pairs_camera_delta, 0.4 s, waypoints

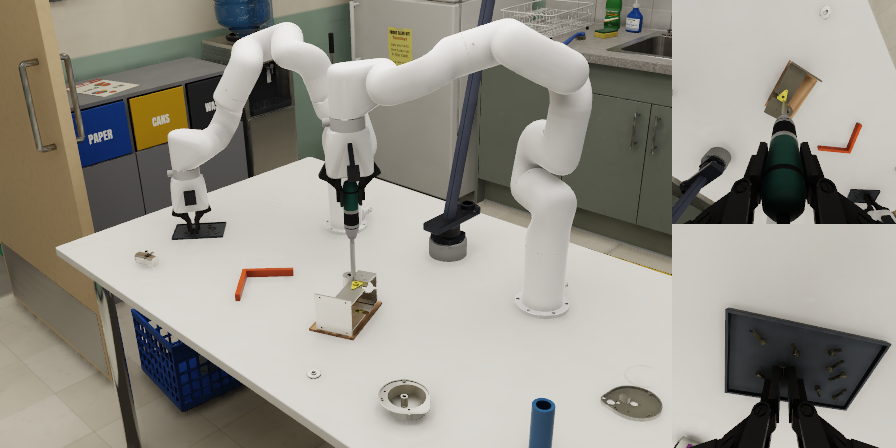R -413 2 2235, 5 92 39, 97 -14 20, 8. L 31 -66 1673, 5 91 42, -100 8 -6, 33. Camera 953, -5 -91 -42

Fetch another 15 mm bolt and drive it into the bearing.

R: position x=+0 y=+1 z=+0 grip=+1 | L: position x=+0 y=+2 z=+1 rotation rx=+0.0 ry=+0.0 rz=+0.0 grip=-33
